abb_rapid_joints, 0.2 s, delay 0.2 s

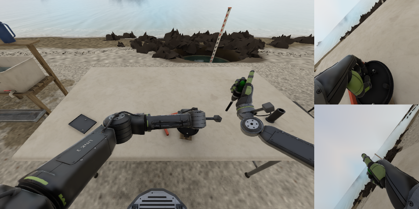R joints 27 72 -47 114 124 48 28, 552 -345 302, 81 54 20, 51 -84 22, 0, tips 68 94 80, 22 47 83, 6 36 71, -12 35 71, -28 43 74. L joints 66 -12 -88 73 25 -87 87, 486 -169 54, 7 0 -100, -100 -2 -7, 1, tips 18 -34 106, 19 -56 108, 7 -44 65, -10 -41 58, -21 -41 53. Torso joints 380. Base. Head 0 45. Camera 104 -4 591, 71 0 -71, 0 -100 0
T_ROB_R: MoveAbsJ [26.9,72.5,-46.8,113.7,123.7,48.2,28.4], vmax, fine, tool0;
T_ROB_R: g_MoveTo 0.0;
T_ROB_R: Set_thumb [68.3,94.1,79.5];
T_ROB_R: Set_index [21.8,47.3,82.9];
T_ROB_R: Set_middle [5.6,36.1,71.4];
T_ROB_R: Set_ring [-11.6,35.0,70.7];
T_ROB_R: Set_little [-28.0,43.2,73.9];
T_ROB_L: MoveAbsJ [66.3,-11.7,-88.5,73.1,24.9,-86.6,87.3], vmax, fine, tool0;
T_ROB_L: g_MoveTo 0.9;
T_ROB_L: Set_thumb [17.7,-34.4,106.1];
T_ROB_L: Set_index [18.8,-56.3,108.1];
T_ROB_L: Set_middle [6.6,-44.4,64.8];
T_ROB_L: Set_ring [-10.1,-40.8,58.4];
T_ROB_L: Set_little [-21.4,-40.6,52.8];
Set_torso [379.5];
Set_base [0.0,0.0,0.0];
Set_head [0.0,45.0];

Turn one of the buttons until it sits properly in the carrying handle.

T_ROB_R: MoveAbsJ [27.0,72.6,-46.8,113.8,124.0,48.1,28.0], vmax, fine, tool0;
T_ROB_R: Set_thumb [63.8,95.9,79.8];
T_ROB_R: Set_index [21.8,46.6,80.9];
T_ROB_R: Set_middle [5.5,38.3,69.6];
T_ROB_R: Set_ring [-11.8,36.4,67.7];
T_ROB_R: Set_little [-27.9,43.1,72.4];
T_ROB_L: MoveAbsJ [66.5,-11.7,-88.3,73.3,25.0,-86.8,87.3], vmax, fine, tool0;
T_ROB_L: g_MoveTo 0.0;
T_ROB_L: Set_thumb [18.6,-38.1,104.4];
T_ROB_L: Set_index [19.5,-52.4,106.3];
T_ROB_L: Set_middle [6.6,-44.7,64.8];
T_ROB_L: Set_ring [-10.0,-41.7,57.5];
T_ROB_L: Set_little [-21.0,-40.8,52.3];
Set_base [0.0,-0.1,0.0];
